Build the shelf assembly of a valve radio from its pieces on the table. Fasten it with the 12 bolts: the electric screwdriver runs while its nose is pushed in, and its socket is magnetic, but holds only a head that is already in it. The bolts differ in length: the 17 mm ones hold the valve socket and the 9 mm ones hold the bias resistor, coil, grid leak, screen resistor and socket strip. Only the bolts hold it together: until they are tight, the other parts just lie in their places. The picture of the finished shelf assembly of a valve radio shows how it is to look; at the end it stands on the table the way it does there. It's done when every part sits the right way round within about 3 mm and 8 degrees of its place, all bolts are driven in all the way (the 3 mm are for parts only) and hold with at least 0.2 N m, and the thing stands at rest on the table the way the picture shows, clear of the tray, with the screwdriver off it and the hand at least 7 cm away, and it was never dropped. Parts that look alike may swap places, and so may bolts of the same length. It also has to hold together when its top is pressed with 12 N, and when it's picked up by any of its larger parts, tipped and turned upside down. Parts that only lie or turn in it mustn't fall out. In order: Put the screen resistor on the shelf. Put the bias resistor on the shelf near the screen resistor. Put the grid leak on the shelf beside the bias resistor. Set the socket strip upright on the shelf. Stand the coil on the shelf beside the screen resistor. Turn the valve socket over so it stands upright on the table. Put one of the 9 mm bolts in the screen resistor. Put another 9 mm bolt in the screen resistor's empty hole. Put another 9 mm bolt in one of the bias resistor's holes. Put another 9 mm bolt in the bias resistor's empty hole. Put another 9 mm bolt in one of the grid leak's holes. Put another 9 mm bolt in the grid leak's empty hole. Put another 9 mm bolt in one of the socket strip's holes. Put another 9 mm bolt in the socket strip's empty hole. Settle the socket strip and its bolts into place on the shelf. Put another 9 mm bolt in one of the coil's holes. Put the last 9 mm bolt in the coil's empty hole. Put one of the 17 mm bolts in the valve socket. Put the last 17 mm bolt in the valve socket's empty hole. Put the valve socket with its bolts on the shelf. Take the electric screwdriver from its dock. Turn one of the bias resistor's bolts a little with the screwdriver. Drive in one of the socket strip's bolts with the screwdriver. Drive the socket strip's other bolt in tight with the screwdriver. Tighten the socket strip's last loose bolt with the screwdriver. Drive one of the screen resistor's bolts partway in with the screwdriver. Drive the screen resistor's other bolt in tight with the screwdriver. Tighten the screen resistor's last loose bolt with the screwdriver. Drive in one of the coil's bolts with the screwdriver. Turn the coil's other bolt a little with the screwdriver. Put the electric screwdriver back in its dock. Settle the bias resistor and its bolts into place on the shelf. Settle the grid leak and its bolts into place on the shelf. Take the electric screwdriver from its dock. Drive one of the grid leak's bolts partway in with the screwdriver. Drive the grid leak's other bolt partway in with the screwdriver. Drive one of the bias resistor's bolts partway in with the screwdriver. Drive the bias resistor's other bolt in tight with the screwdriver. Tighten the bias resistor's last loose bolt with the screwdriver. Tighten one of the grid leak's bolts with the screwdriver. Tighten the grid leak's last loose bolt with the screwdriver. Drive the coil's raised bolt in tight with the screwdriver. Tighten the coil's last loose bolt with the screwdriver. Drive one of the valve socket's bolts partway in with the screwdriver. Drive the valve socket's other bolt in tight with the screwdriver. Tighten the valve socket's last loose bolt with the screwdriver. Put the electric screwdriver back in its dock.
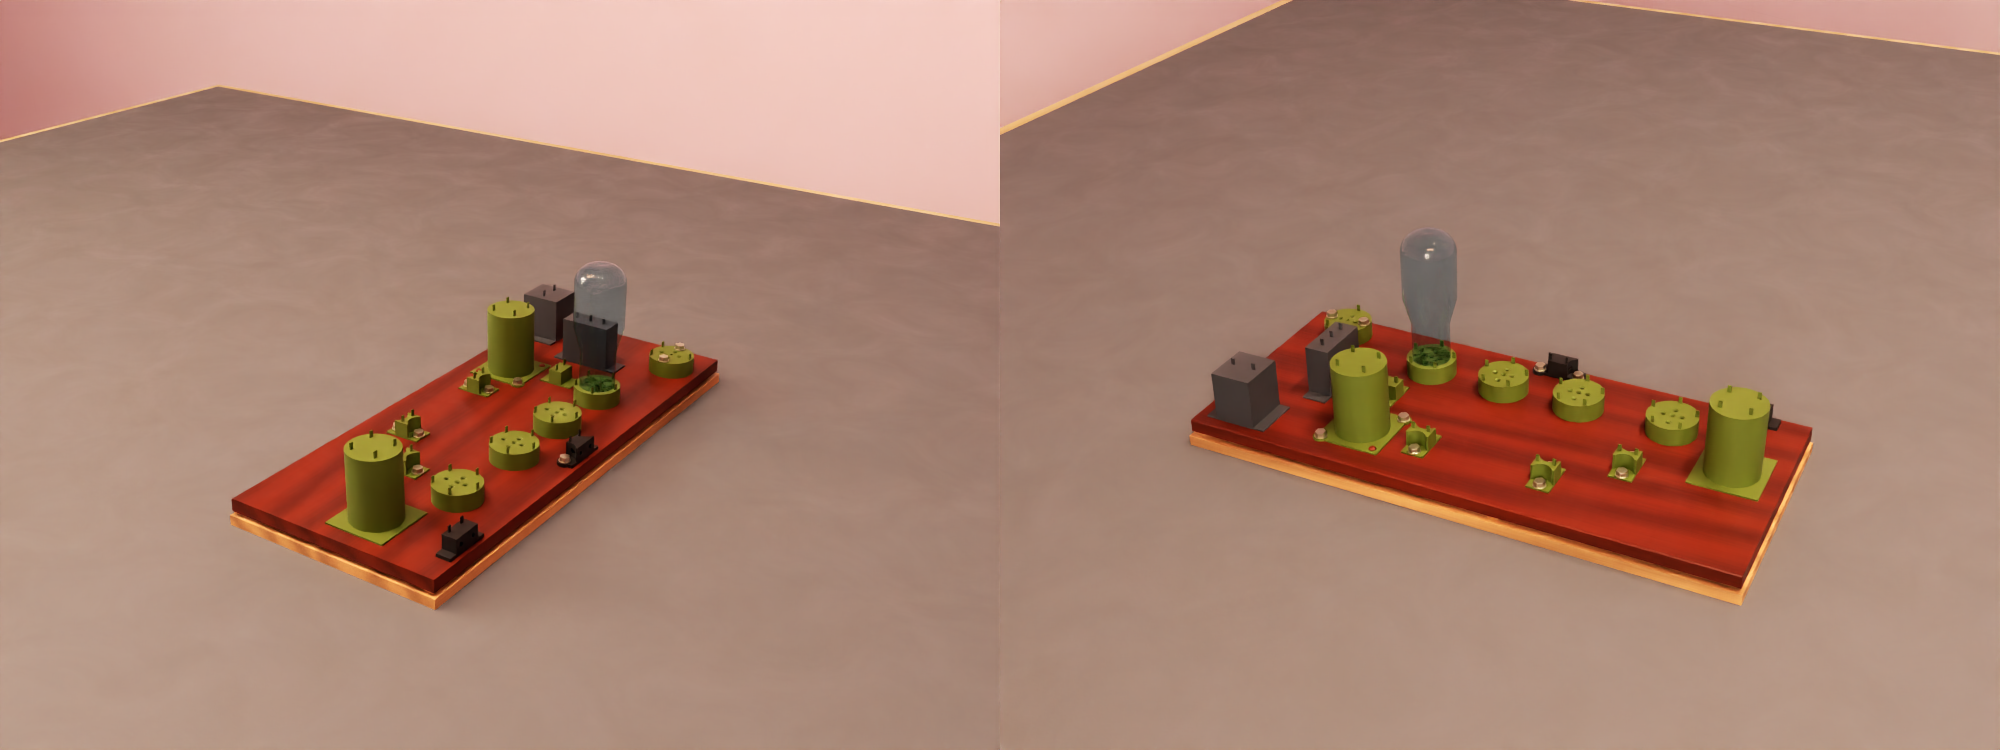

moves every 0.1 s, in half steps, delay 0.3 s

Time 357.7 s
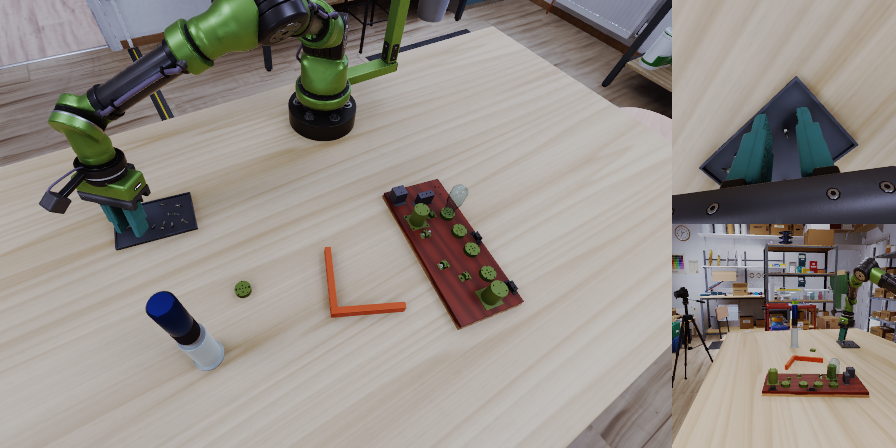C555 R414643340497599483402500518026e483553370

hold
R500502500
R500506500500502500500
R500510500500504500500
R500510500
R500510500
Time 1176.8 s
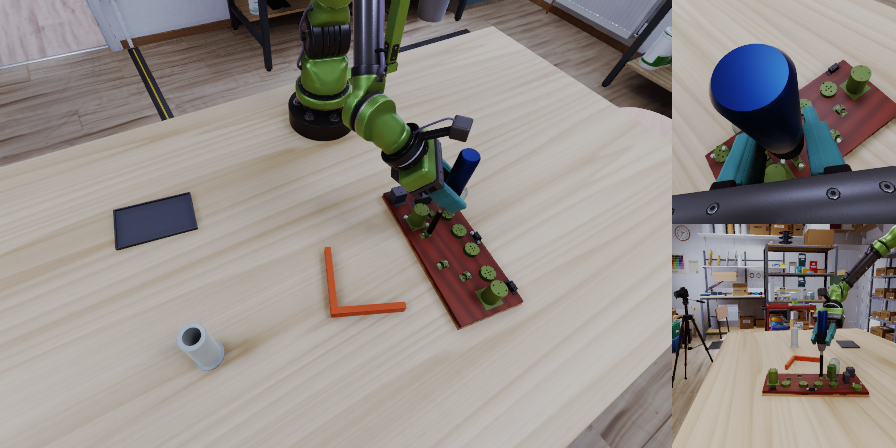C555 R560612346576564494490502400037e508522405

hold
hold
hold
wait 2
R502498499
R502496499
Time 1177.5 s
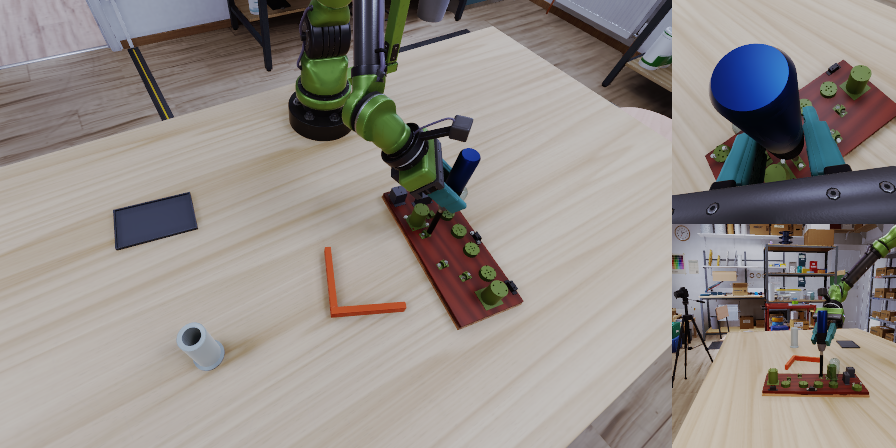C555 R560612346576564494490502400037e508522405

R503494501
R501492502
R502492504
R505494504
R508496507
R509498509
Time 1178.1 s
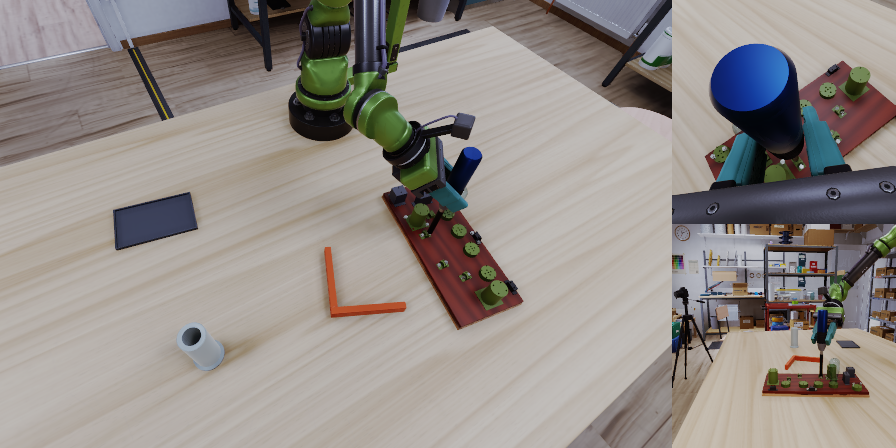C555 R560612346576565493490501400037e508521406

R508500507
R506500503
hold
hold
R498498501
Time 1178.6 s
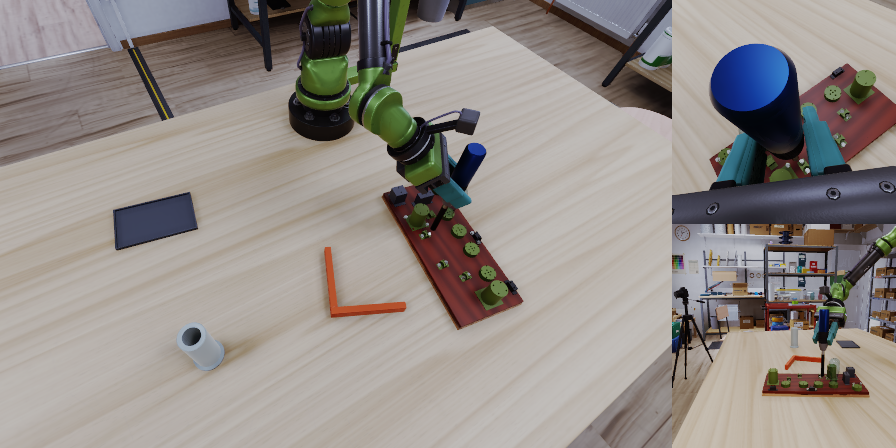C555 R562611347576565493490501400037e508521407

hold
hold
hold
hold
hold
